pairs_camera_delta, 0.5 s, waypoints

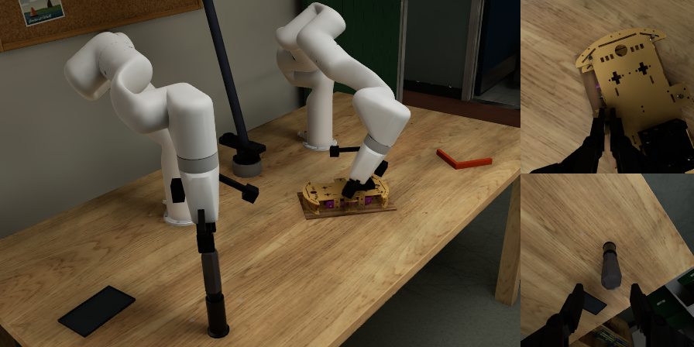R -106 118 1084, 6 89 44, 5 44 -90, 62. L 259 43 1577, -39 78 49, 23 -43 87, 6. Camera 815, -6 -90 -44

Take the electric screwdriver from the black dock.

R: position x=+1 y=+18 z=+6 grip=-6 | L: position x=+0 y=+0 z=+0 rotation rx=+0.0 ry=-0.5 rz=-0.1 grip=-6
